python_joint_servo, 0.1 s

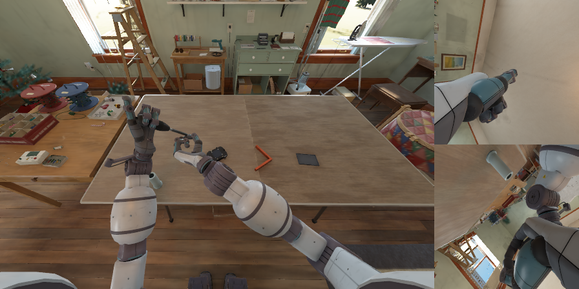R joints 31 22 -51 128 -9 -35 -74, 583 126 1053, 98 13 15, -9 96 -25, 0, tips 26 50 133, 28 66 135, 9 55 83. L joints 13 6 8 117 148 -55 2, 494 185 1219, -29 -64 71, -91 -4 -41, 0, tips 87 -116 98, 31 -57 101, 7 -51 92. Torso joints 522. Base. Head 0 50. Camera 162 0 1491, 64 0 -77, 0 -100 0
right.servo_j([0.549, 0.392, -0.892, 2.232, -0.161, -0.607, -1.285])
right.gripper.move(0.000)
right.move_thumb(0.026, 0.050, 0.133)
right.move_index(0.028, 0.066, 0.135)
right.move_middle(0.009, 0.055, 0.083)
left.servo_j([0.226, 0.107, 0.142, 2.045, 2.585, -0.953, 0.029])
left.gripper.move(0.000)
left.move_thumb(0.087, -0.116, 0.098)
left.move_index(0.031, -0.057, 0.101)
left.move_middle(0.007, -0.051, 0.092)
torso.move(0.522)
base.move(0.000, 0.000, 0.000)
head.move(0.000, 0.874)

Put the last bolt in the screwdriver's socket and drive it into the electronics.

right.servo_j([0.545, 0.387, -0.895, 2.236, -0.167, -0.611, -1.286])
right.move_thumb(0.026, 0.054, 0.131)
right.move_index(0.028, 0.065, 0.135)
right.move_middle(0.009, 0.055, 0.082)
left.servo_j([0.227, 0.106, 0.141, 2.044, 2.585, -0.955, 0.030])
left.move_thumb(0.083, -0.118, 0.099)
left.move_index(0.032, -0.057, 0.097)
left.move_middle(0.007, -0.052, 0.088)
head.move(0.002, 0.876)
